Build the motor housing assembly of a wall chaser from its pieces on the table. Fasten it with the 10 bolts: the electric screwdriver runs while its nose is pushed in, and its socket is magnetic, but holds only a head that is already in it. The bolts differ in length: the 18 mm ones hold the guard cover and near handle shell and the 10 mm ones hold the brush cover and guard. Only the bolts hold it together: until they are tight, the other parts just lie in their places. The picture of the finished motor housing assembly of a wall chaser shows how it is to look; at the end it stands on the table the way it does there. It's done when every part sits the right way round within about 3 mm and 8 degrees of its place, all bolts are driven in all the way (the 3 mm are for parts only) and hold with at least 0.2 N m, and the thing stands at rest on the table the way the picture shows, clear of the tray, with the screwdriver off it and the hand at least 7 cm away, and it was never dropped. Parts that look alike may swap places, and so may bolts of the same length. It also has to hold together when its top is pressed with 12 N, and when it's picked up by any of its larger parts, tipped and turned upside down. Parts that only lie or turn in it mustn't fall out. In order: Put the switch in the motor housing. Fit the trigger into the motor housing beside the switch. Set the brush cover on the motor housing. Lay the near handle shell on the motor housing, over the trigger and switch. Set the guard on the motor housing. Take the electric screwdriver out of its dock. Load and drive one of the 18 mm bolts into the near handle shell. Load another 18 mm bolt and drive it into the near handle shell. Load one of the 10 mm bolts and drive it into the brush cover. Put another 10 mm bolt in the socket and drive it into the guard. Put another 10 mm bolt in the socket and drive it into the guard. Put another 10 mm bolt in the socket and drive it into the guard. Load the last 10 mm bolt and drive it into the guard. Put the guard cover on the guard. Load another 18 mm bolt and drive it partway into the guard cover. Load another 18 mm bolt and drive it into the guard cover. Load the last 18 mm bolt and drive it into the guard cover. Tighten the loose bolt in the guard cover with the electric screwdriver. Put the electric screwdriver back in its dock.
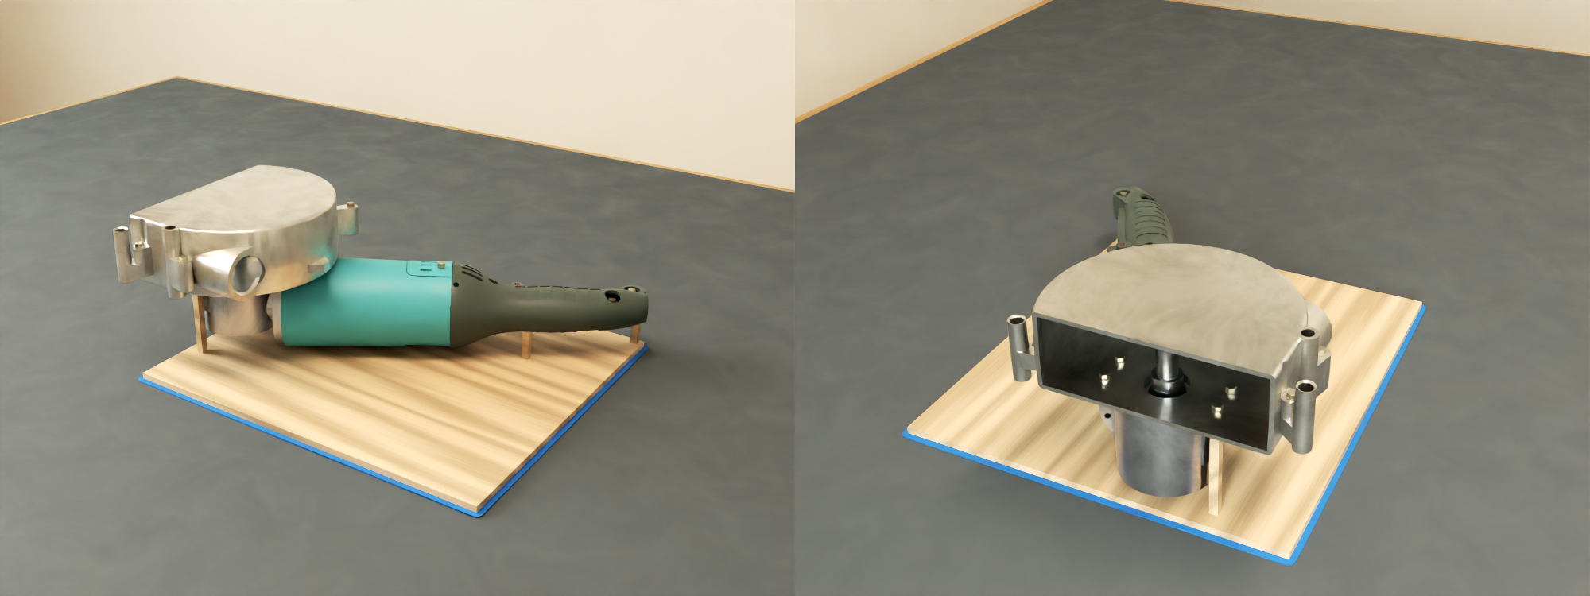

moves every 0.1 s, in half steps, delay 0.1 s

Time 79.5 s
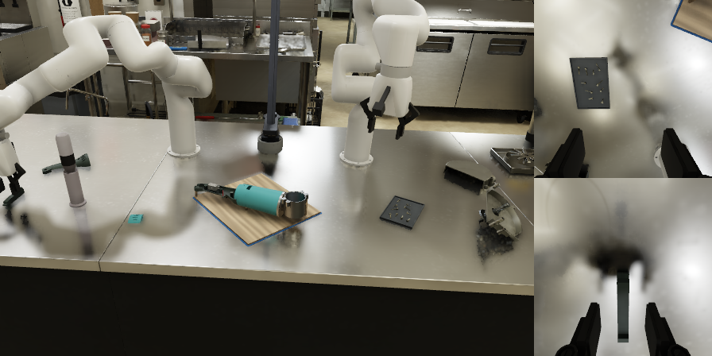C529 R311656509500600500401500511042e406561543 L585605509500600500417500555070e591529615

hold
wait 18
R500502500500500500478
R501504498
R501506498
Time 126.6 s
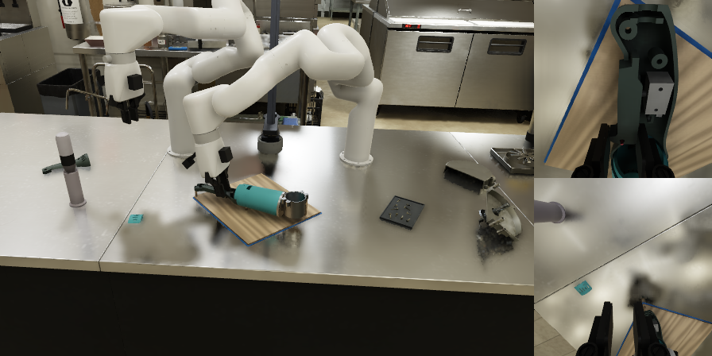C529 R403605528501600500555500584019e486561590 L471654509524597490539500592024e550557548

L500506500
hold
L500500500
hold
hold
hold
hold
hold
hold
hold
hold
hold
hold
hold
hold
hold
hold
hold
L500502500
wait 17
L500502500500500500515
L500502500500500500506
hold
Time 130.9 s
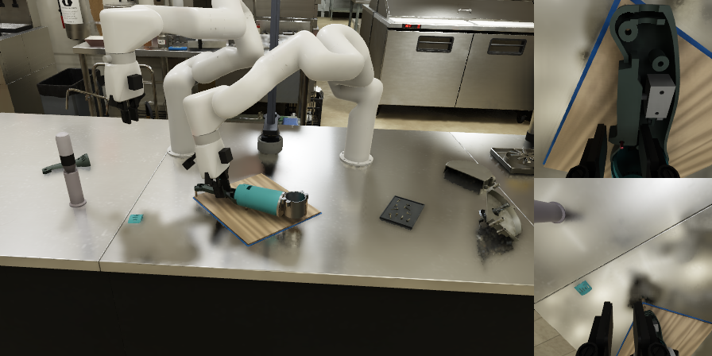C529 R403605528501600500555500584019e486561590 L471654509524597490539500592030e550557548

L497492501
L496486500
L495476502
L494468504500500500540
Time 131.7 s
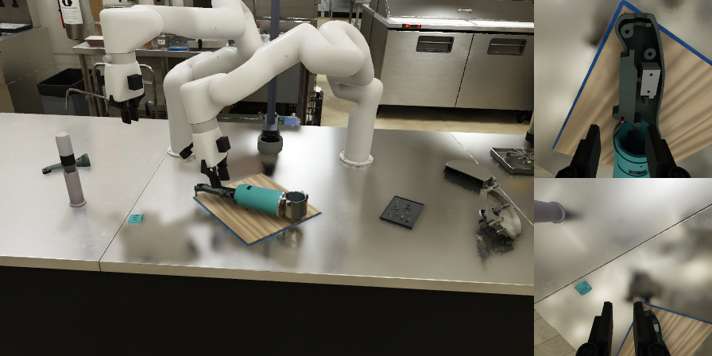C529 R403605528501600500555500584019e486561590 L469643509524597490539500592051e551554550

L495472502
L496480503
L499490502
hold
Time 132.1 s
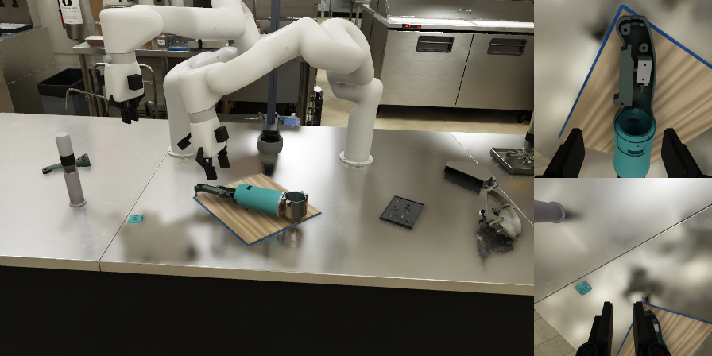C529 R403605528501600500555500584019e486561590 L468638510524597490539500592070e551553551

hold
hold
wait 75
L503498499
L513496500499496502500
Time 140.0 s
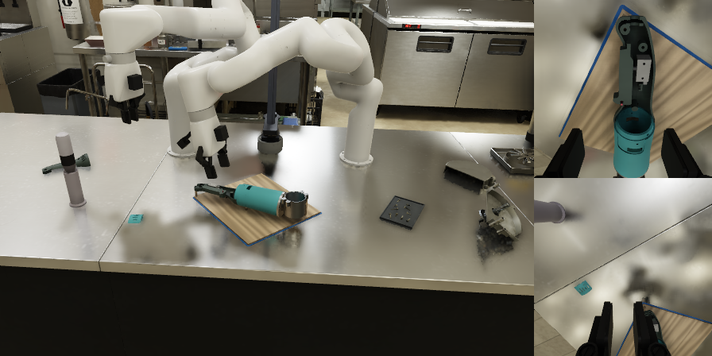C529 R403605528501600500555500584019e486561590 L468638510524597490539500592070e551553551

L529492498498490504500
L550486497497482505500
L568482501497476505500
L586474500497472507500
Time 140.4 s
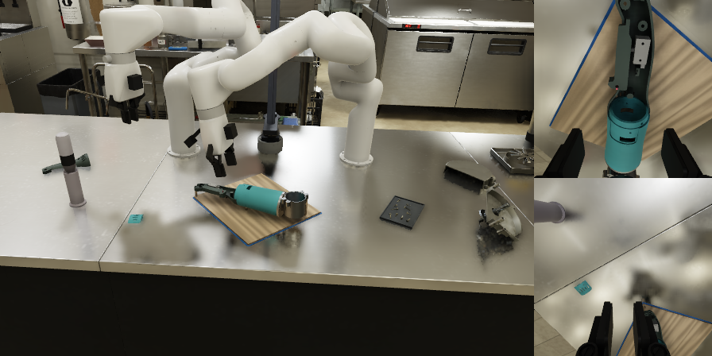C529 R403605528501600500555500584019e486561590 L478635510522597491528503596070e559545554

L598472499496468509500
L603470497496466509500
L601472501498466508500
L599472500498466508500
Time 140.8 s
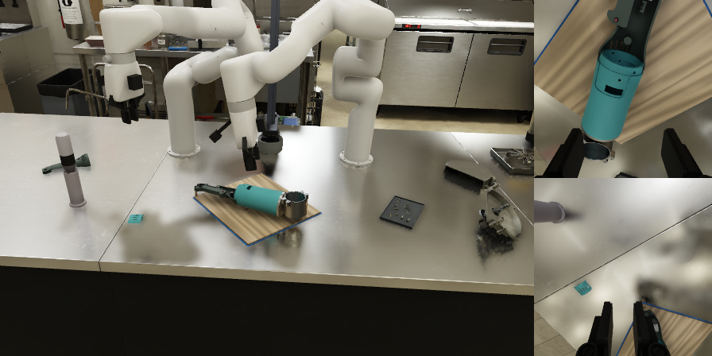C529 R403605528501600500555499584019e486560590 L498629510518598492504507600070e573533567

L602472499498466508500
L601472501498466508500
L602470499498466508500
L603472497498466508500
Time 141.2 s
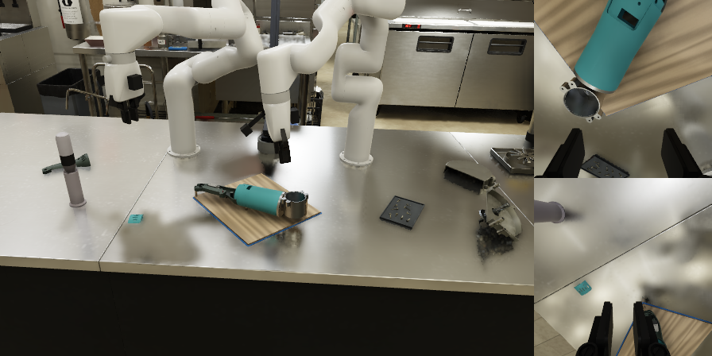C529 R403605528501600500555499584019e486560590 L520623510513599494479508597070e581527586

L604472495498464508500
L598472499499466506500
L599472500499466506500
L598472502501466507500
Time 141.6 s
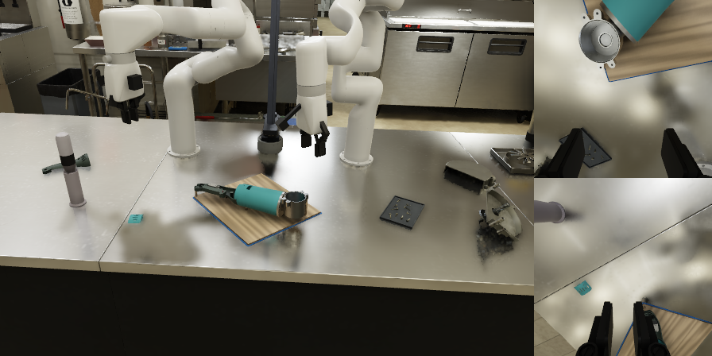C529 R403605528501600500555499584019e486561590 L541617509509600496455508589070e584526602

L598472502501466507500
L601472501501466507500
L602472499501466507500
L604474500502466505500
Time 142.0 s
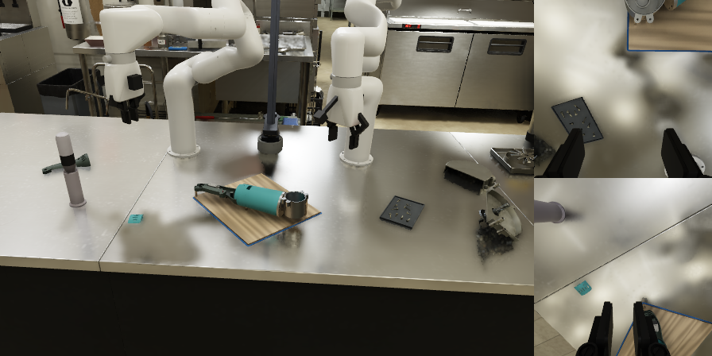C529 R403605528501600500555499584019e486561590 L562611509504600498434504575070e585528612

L598472497502466505500e489506519
L589474499503470504500
L573480499503476504500
L549486499501484503500
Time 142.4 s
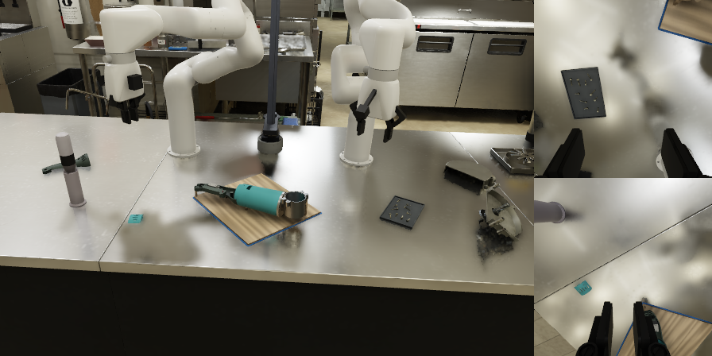C529 R403605528501600500555500584019e486561590 L580606509500600500420501559070e583529615

L533490500502488501500
L513496501
hold
hold
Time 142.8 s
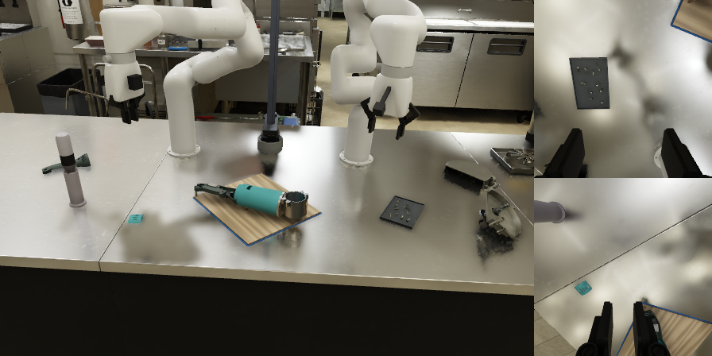C529 R403605528501600500555500584019e486561590 L585605509500600500416500555070e583529615

hold
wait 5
R500506504504498500500
R501514512515494500500
R501526521526488501500
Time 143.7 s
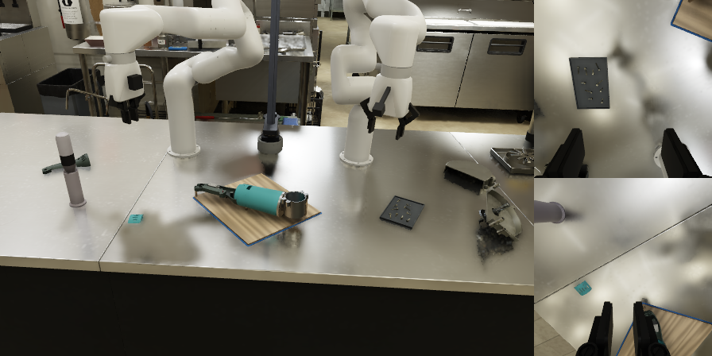C529 R403606529501600503554497584019e486560590 L585605509500600500417500555070e583529615

R500532529537482502500
R500536538547476500500
R504536544556470498500
R504530548566464496500
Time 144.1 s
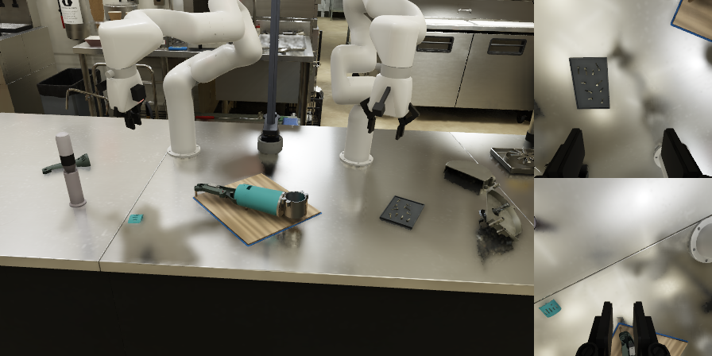C529 R403613536498595531541473587019e483558585 L585605509500600500417500555070e583529615

R502522547573460494500
R500510547580454489500e473486459
R501502545584452482500e468482461
R503494546591450474500e463480461
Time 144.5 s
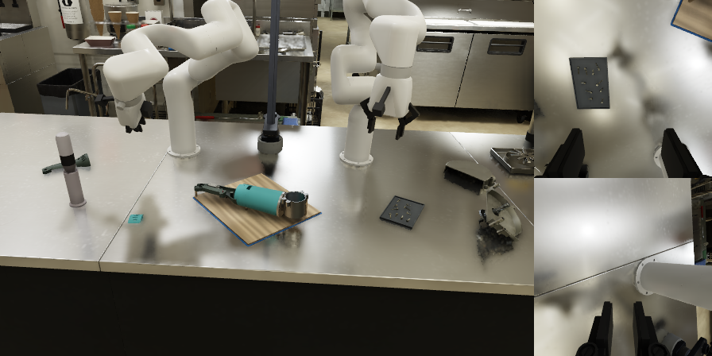C529 R403616546487568572514429569019e478555577 L585605509500600500417500555070e583529615

R503484537594450469500e460482462
R501470516593450466500e461482464
R502460490591448465500e459480470
R509454462588446468500e456478475
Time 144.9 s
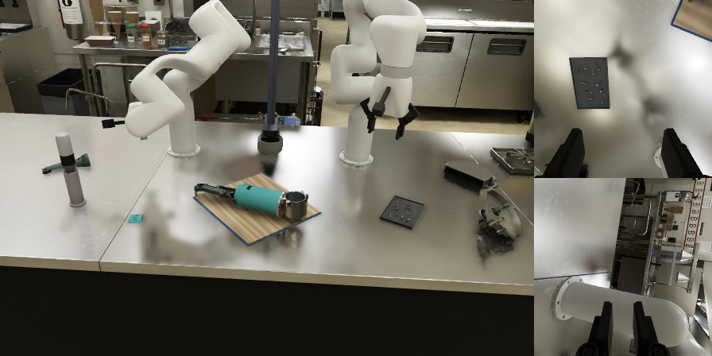C529 R404612551465516592478403509019e469551570 L585605509500600500417500555070e583529615

R516450437579444473500e457478482
R525446417574442475500e460476490
R539442401565442479500e460474497
R538456414540456466500e439460503
